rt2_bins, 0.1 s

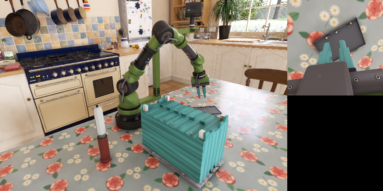R 157 409 90, 7 21 -97, 75 63 19, 19. Camera 718 -415 500, -75 53 -39, 59 80 -5

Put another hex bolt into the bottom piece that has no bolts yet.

0 128 127 125 118 129 145 202
